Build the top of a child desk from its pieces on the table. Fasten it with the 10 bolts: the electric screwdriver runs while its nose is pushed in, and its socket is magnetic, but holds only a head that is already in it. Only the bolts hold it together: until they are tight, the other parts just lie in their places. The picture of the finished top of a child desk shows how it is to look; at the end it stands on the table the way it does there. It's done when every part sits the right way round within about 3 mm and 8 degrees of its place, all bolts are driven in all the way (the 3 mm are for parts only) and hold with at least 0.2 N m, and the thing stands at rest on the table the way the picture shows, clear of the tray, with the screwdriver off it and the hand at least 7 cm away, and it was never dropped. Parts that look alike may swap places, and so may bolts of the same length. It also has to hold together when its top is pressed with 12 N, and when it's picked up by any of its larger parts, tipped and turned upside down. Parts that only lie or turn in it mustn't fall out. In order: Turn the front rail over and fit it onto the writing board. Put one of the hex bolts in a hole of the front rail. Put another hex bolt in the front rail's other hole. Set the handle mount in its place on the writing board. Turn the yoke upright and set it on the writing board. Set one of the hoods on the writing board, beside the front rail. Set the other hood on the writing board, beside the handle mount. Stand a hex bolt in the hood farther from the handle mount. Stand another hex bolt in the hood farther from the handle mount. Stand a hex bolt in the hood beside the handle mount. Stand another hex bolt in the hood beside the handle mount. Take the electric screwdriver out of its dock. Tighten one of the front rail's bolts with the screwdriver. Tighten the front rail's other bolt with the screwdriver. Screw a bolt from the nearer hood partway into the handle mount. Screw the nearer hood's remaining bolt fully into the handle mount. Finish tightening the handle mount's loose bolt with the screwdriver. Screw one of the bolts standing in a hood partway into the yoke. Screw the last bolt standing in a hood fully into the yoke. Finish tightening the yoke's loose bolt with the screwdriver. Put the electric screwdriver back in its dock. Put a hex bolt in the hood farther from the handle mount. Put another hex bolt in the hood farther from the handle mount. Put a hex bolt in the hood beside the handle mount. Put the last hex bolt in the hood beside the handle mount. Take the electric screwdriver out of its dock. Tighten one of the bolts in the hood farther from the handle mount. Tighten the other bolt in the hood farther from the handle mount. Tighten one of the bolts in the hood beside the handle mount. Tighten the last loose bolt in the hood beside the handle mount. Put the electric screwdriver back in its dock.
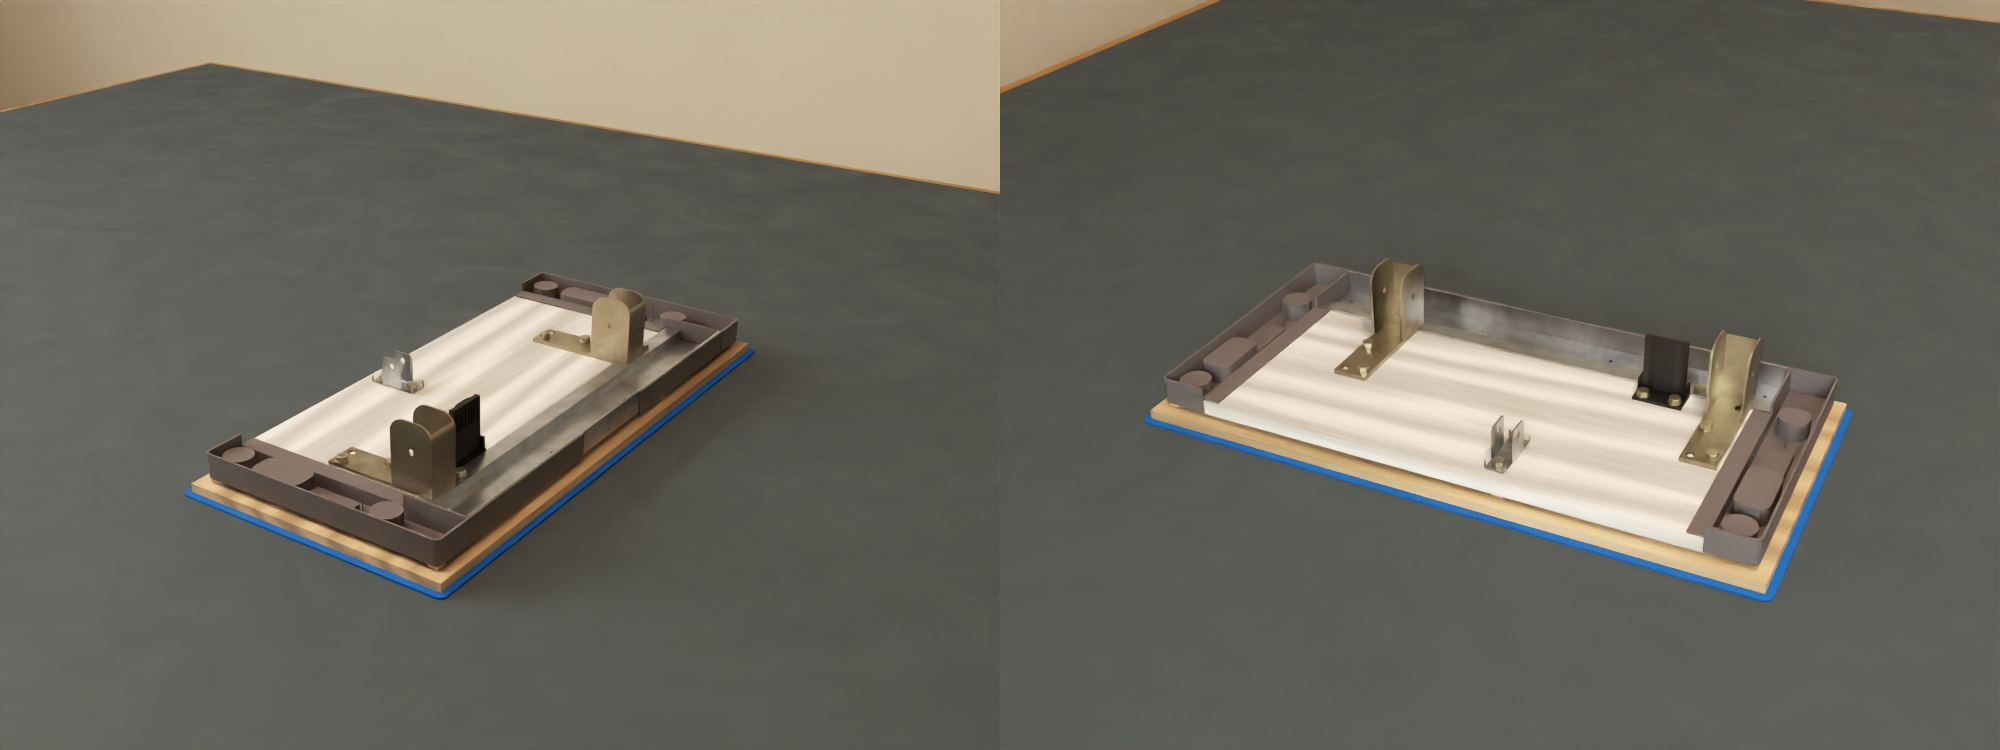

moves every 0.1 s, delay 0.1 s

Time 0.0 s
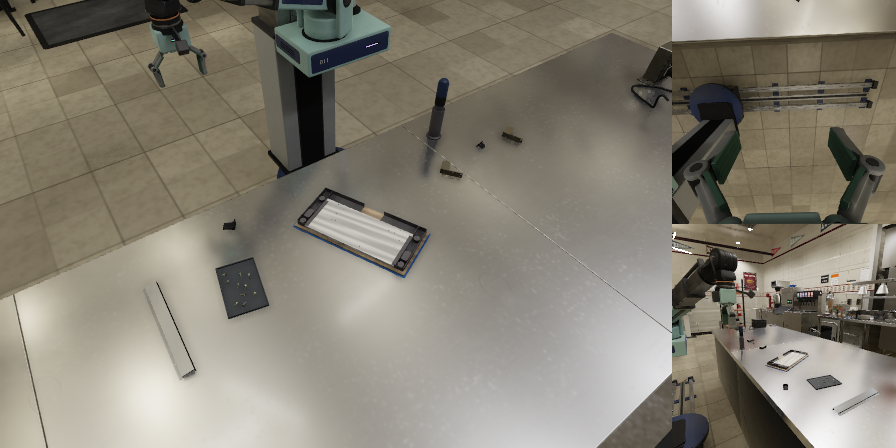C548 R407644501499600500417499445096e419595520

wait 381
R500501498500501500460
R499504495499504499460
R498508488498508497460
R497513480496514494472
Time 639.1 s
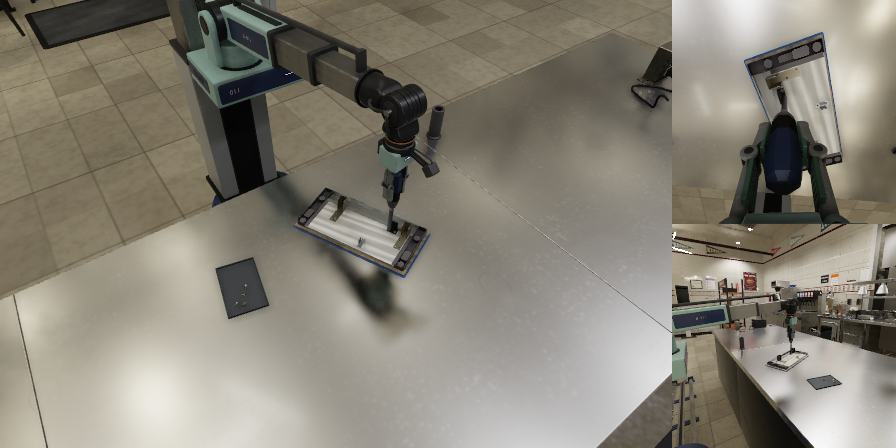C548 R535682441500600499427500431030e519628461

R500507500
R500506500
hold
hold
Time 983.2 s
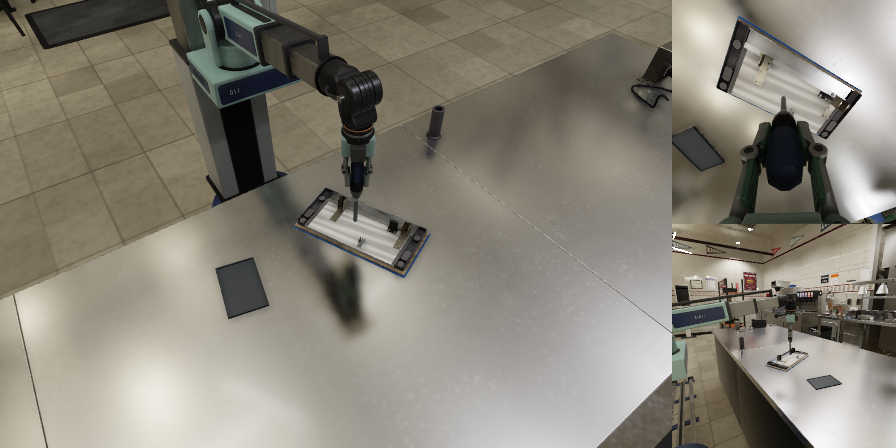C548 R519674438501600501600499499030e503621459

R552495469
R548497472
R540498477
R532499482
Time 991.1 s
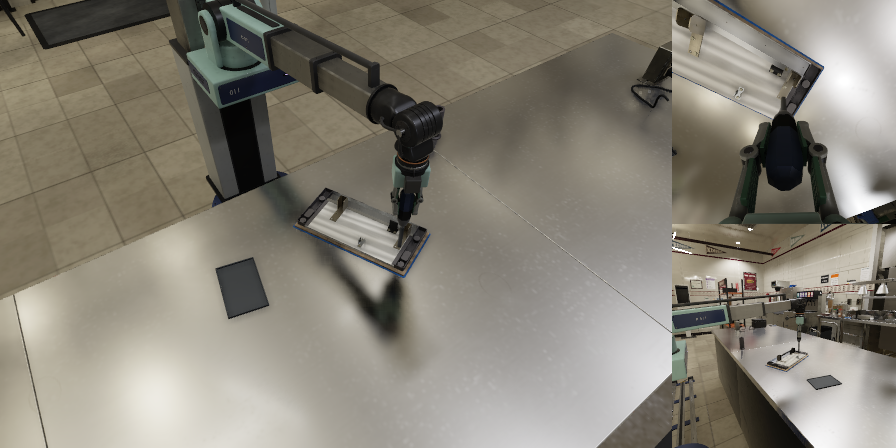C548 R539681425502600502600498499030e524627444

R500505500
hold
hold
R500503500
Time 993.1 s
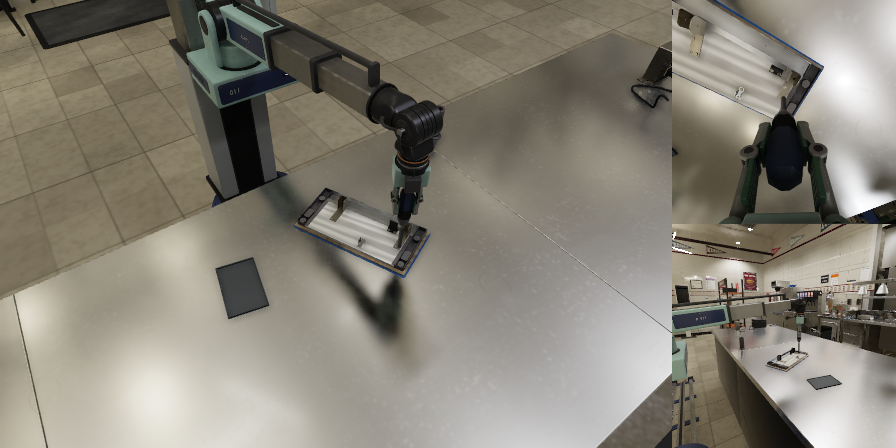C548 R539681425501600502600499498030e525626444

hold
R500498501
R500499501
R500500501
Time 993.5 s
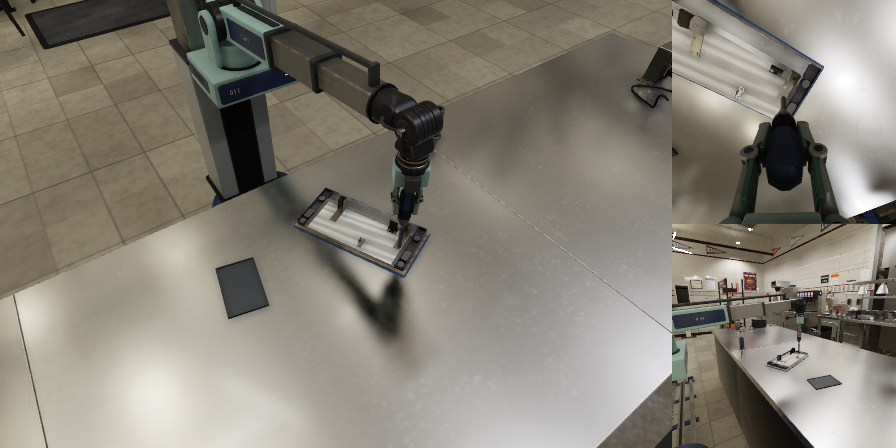C548 R539681425501600502600499498030e525626444

R500501501
R500503501
R500504500
R499505500
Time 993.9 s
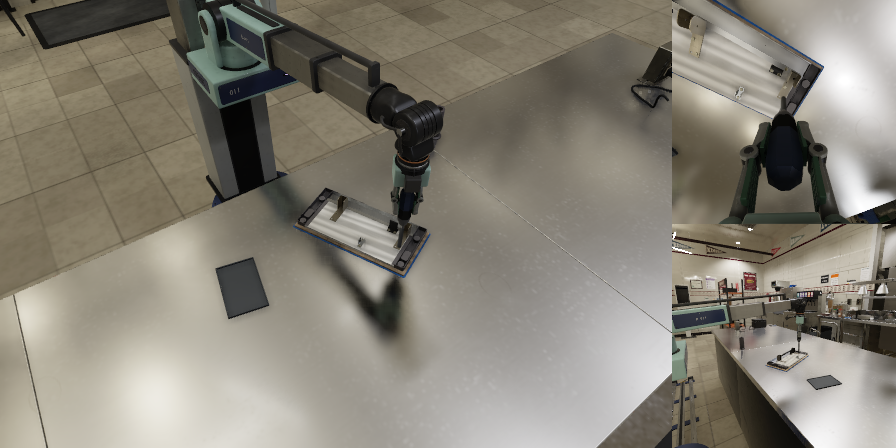C548 R539681425501600502600499498030e525627444

hold
hold
hold
hold
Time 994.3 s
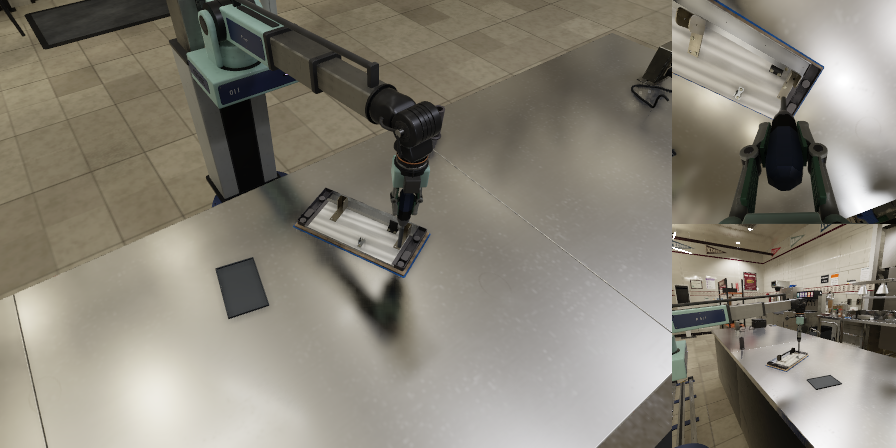C548 R539681425502600502600498499030e524627444

hold
R501504500
hold
hold
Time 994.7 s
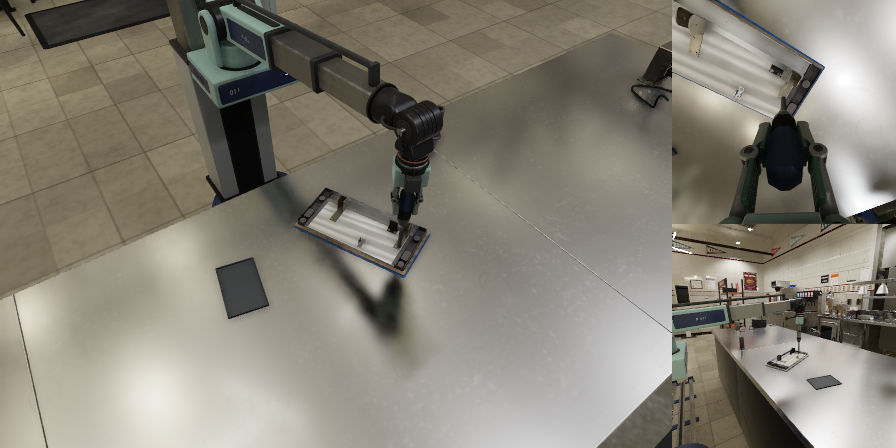C548 R539681425501600502600499499030e525627444

hold
hold
hold
hold
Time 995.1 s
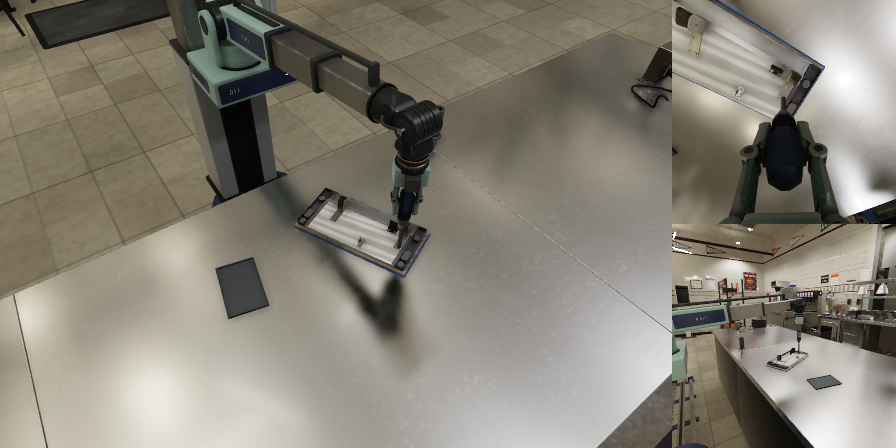C548 R539681426500600501600500499030e525627445

hold
hold
R500504500
hold
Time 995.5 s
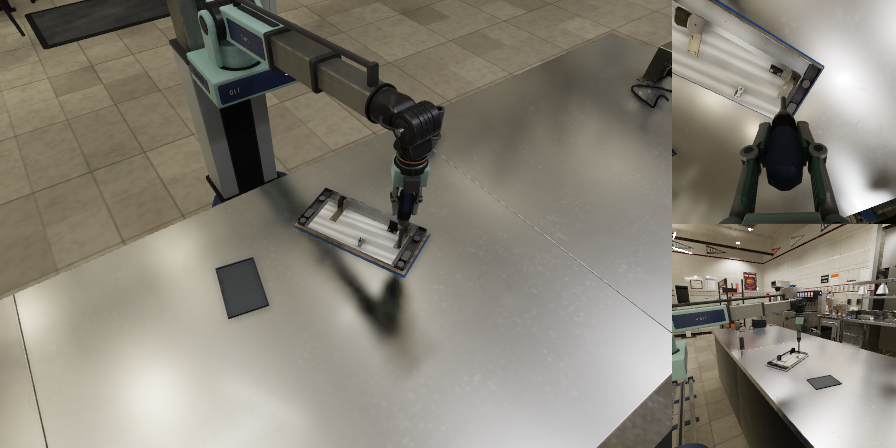C548 R539681426501600500600499499030e524627445

R500502499
R500501499
R499499499
R499499501
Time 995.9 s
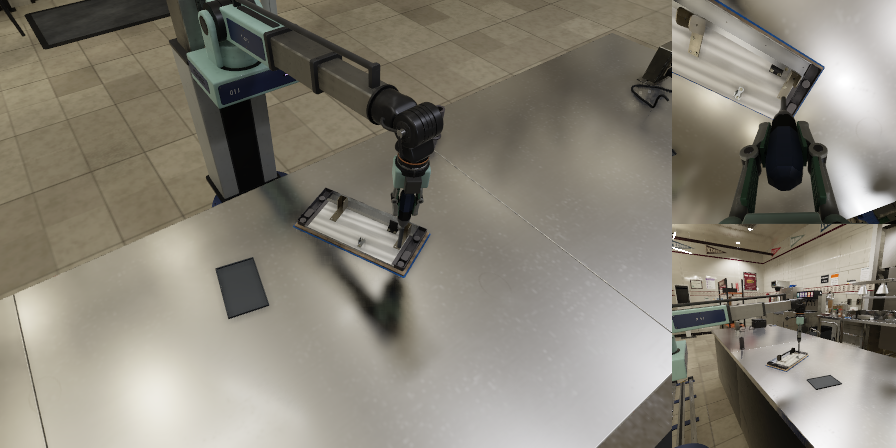C548 R539681425501600502600499499030e524627444

hold
hold
hold
hold
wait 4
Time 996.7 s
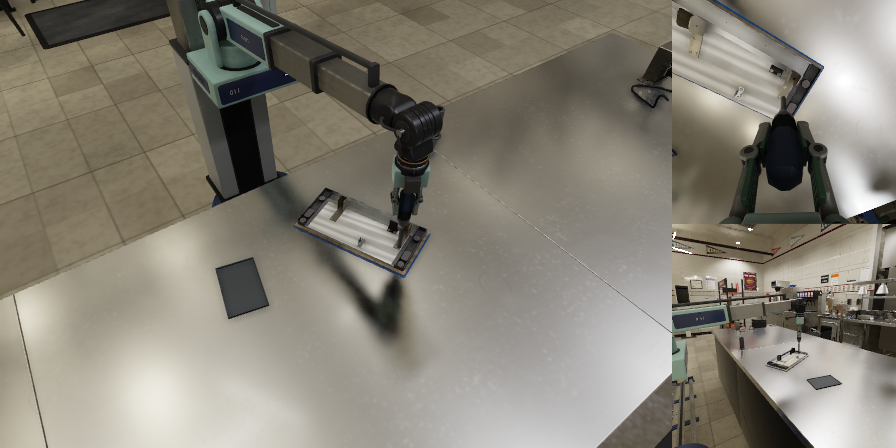C548 R539681425501600502600499498030e524627444

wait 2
R500503501
R500506501
R500508500
R500508500
hold
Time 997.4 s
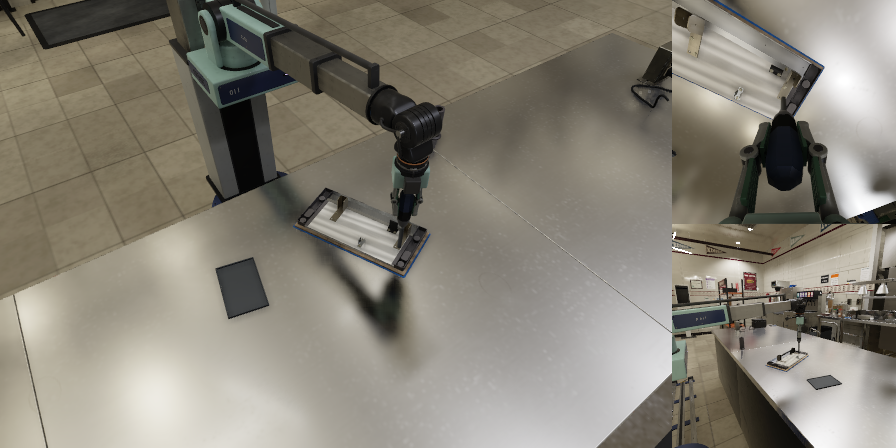C548 R539682425501600502600499499030e524628444

hold
hold
hold
R500505499
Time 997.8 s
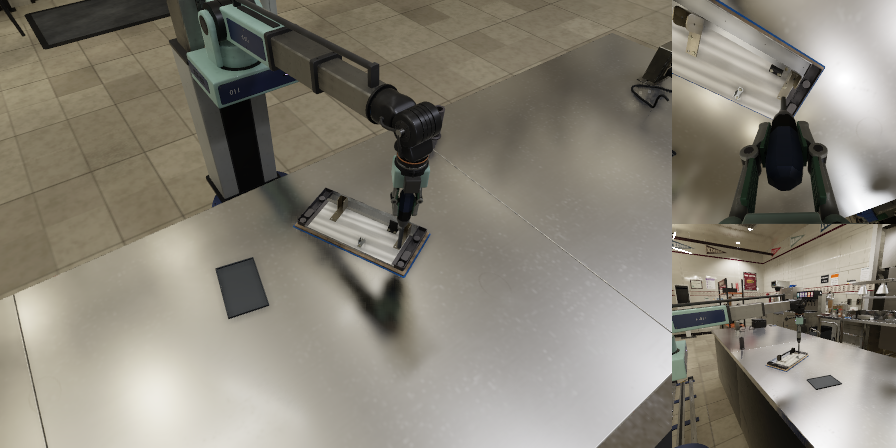C548 R539682426501600501600499500030e525628445

R500505499
hold
hold
hold
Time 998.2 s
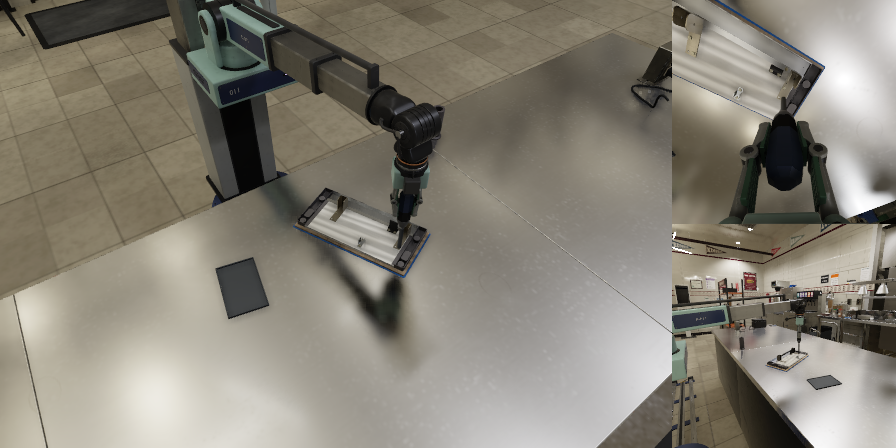C548 R539682426501600501600499499030e524628445

hold
hold
R500505500
hold
hold
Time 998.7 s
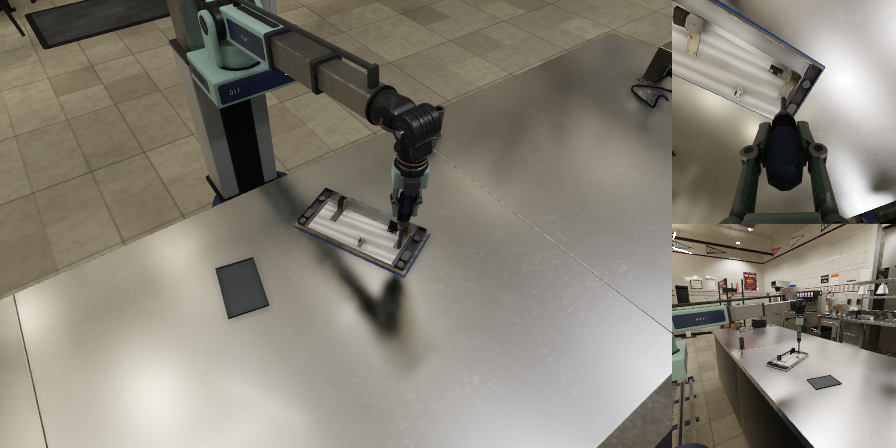C548 R539682426501600501600499499030e524628445

R500502499
R500500499
R500498499
R500498499
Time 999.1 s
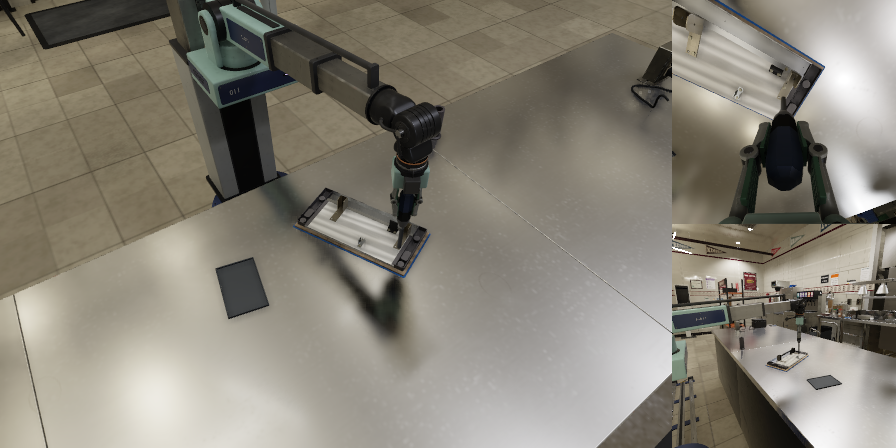C548 R539682425501600501600499499030e524627445

hold
hold
hold
hold
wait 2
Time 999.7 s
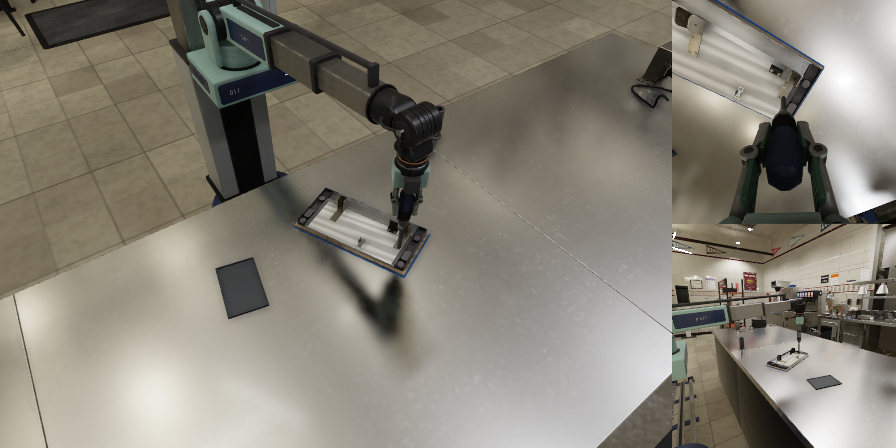C548 R539681425501600501600499499030e524627445

R500500500
hold
hold
hold
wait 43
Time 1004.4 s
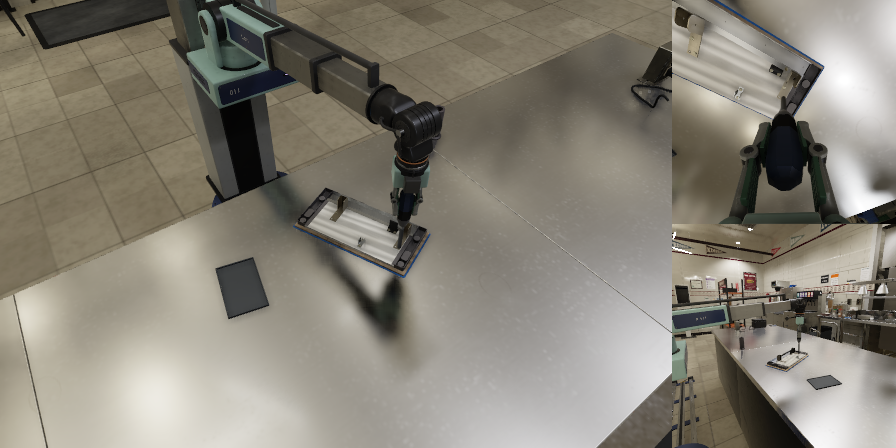C548 R539681425501600501600499499030e524627445

hold
R500499500
R500497500
R500495500
R500491501
R500486503
R500484505
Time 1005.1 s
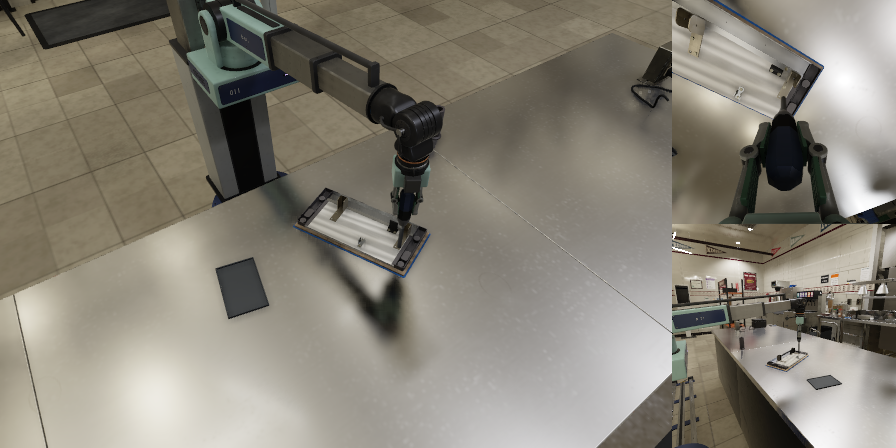C548 R539680425501600501600499499030e524625445

R501483508
R501484511
R502486513
R502490513
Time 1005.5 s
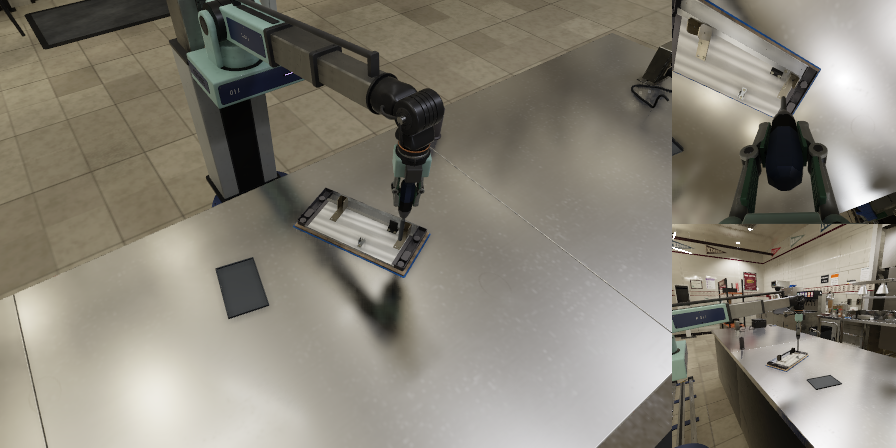C548 R540674429501600501600499498030e525621448

R501494510
R501497507
hold
hold
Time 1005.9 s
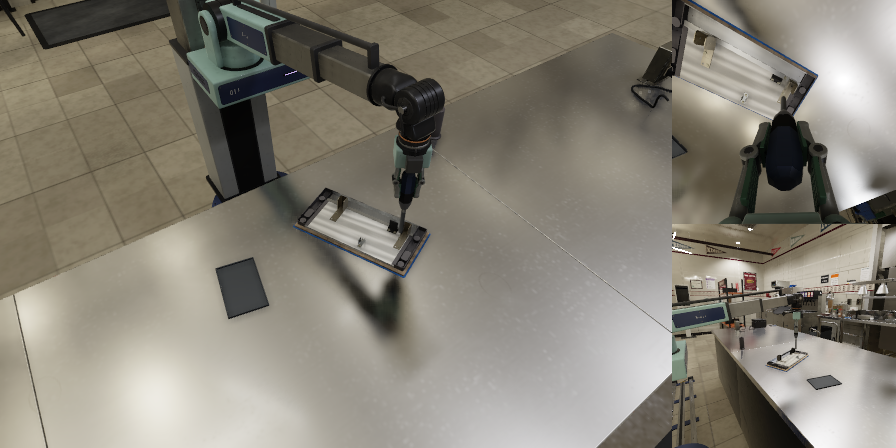C548 R540673431501600501600499499030e525620451

hold
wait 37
R500502500
R500506500
R499511500
